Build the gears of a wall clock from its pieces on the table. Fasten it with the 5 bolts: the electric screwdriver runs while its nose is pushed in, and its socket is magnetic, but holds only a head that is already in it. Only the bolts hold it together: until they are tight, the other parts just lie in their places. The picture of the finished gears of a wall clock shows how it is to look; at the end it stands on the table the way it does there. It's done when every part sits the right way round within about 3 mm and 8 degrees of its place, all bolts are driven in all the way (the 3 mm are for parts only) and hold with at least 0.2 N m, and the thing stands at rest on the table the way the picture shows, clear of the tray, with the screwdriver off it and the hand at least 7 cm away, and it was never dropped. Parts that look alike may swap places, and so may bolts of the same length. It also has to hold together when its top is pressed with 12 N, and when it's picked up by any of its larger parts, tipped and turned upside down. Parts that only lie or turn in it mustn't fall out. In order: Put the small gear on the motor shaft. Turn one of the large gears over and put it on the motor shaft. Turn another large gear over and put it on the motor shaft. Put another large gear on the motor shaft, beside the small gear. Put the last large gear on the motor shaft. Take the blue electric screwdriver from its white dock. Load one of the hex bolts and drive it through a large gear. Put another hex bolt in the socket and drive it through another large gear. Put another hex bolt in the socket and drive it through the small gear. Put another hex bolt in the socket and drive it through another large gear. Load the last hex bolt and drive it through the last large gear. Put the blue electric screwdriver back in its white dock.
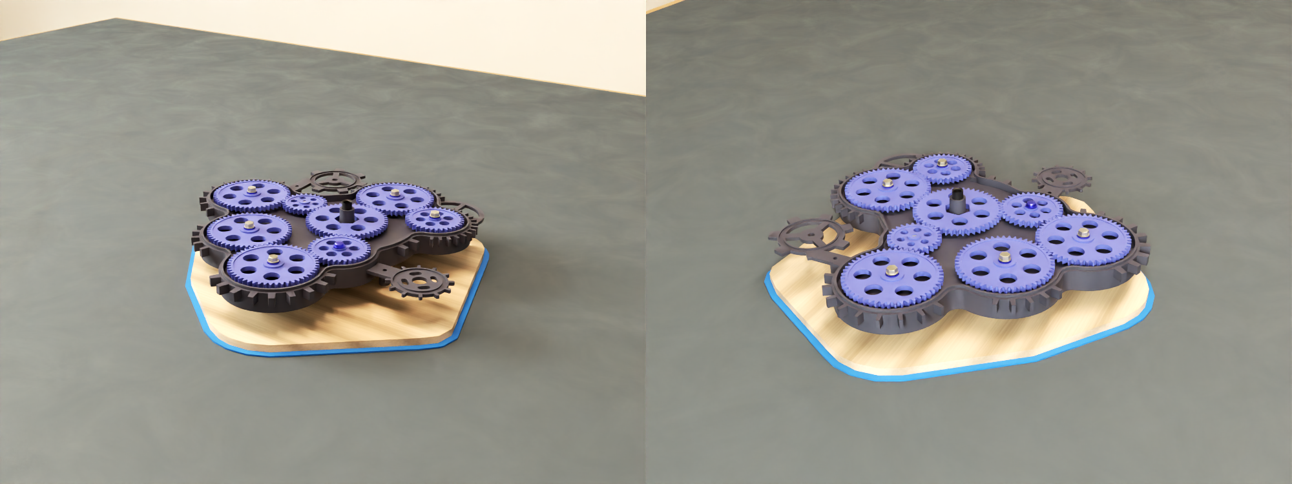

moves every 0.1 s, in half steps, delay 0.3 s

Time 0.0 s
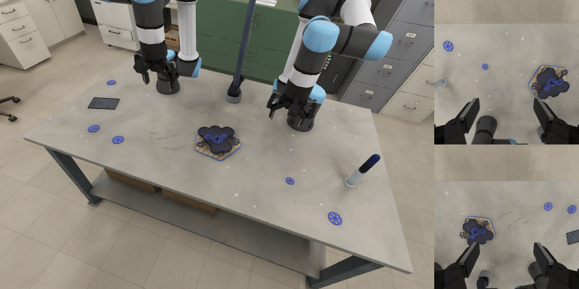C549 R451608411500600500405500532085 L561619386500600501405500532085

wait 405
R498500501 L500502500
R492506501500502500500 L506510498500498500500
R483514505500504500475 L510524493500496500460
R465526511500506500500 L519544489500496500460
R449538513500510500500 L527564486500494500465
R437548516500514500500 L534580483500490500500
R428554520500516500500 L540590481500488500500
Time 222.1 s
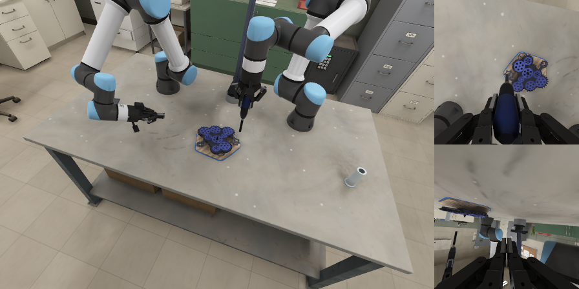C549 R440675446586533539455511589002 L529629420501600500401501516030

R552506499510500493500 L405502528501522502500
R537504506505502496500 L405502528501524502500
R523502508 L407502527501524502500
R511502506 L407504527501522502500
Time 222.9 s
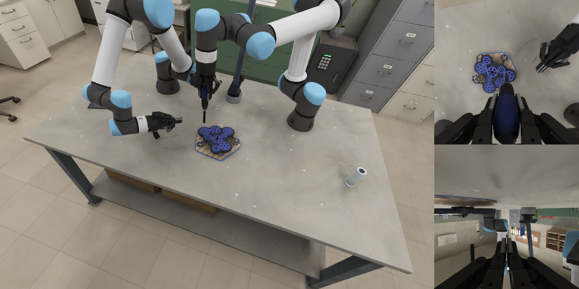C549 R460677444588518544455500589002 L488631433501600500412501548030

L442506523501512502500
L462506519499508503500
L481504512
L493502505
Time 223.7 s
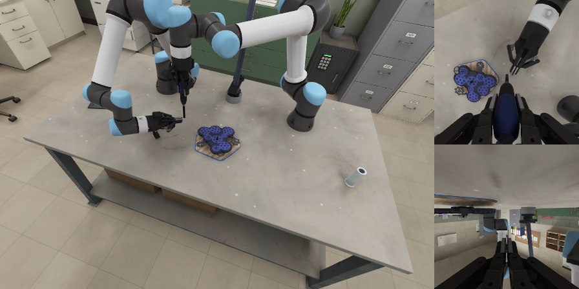C549 R460677444588518544455500589002 L467633442500600500421500562030

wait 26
L498500501
L495500504
L492502508
L491504508
L490508511
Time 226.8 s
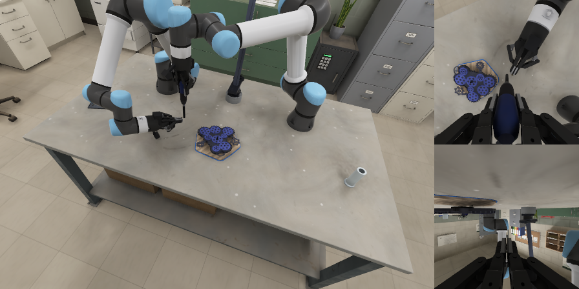C549 R460677444588518544455500589002 L467633442500600500421500562030

L488508512
L491506508
L493506505
L497504503
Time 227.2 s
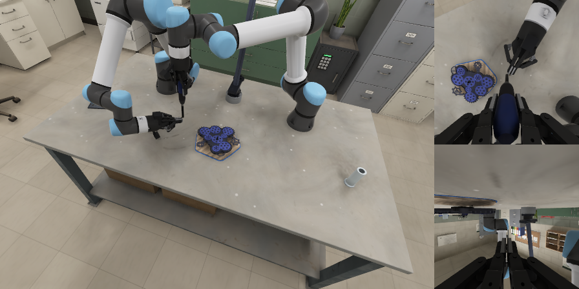C549 R460677444588518544455500589002 L465635444500600500421500562030

hold
L500500500
L503502501
hold
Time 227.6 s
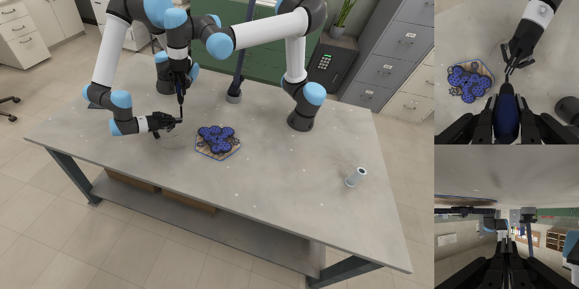C549 R460677444588518544455500589002 L463636445500600500421500562030

L501500502502502499500
L498500501502506499500
L496500502500510500500
L498500501500518500500
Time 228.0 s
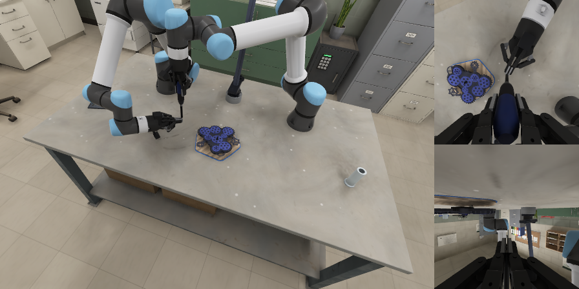C549 R460677444588518544455500589002 L464636445499600500421500562030

L499500498501524502500
L502500499501526502500
R500498500 L500500500500528500500
L500500500500528500500
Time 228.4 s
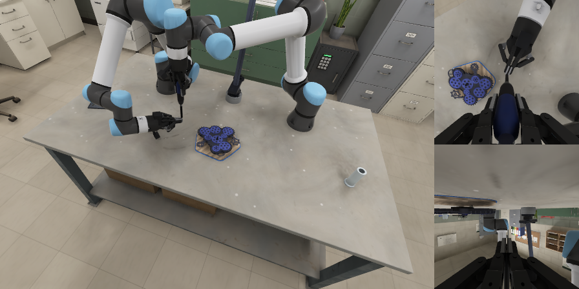C549 R460677444588518544455500589002 L463636445500600499427501568030

L500502500502530499500
L500502500502530499500
L500502500500528500500
L500502500500518500500
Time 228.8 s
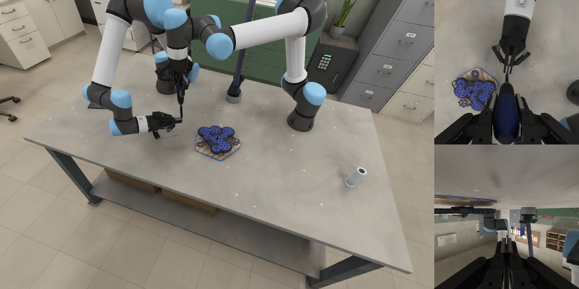C549 R460677444588518544455500589002 L463636445500600500443500582030

L500504500
hold
hold
hold
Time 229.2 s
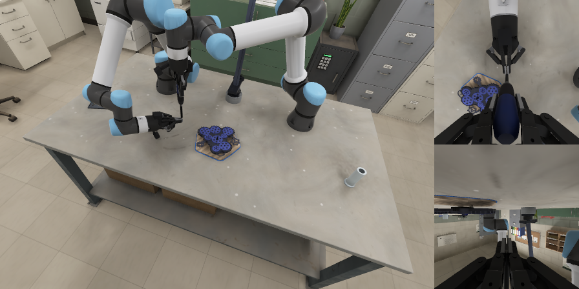C549 R460677444588518544455500589002 L463636445500600500460500592030

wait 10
L500500500
L501498502
L500498500500504500500
L498500501502510499500
L497500499502516499500
L499500498501522502500
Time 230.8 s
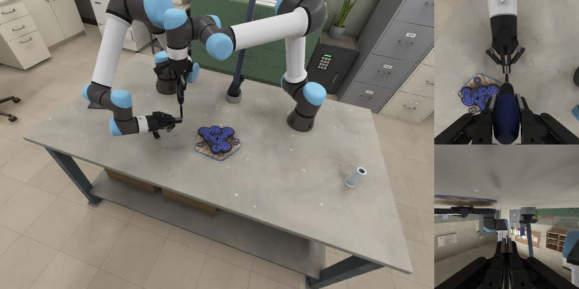C549 R460677444588518544455500589002 L463636445500600500460500592030

L500500500501526502500
L500500500500528500500
L500500500500528500500
L500500500502530499500
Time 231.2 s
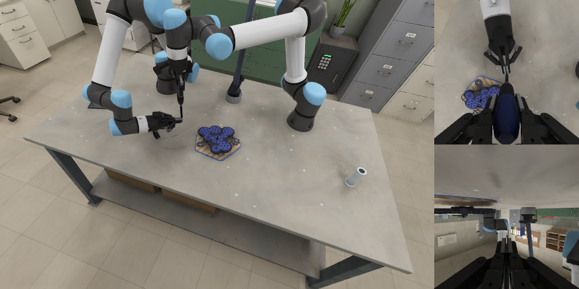C549 R460677444588518544455500589002 L463636445500600500474500597030

L500500500502530499500
L500500500500528500500
L500500500501518502500
L500502500
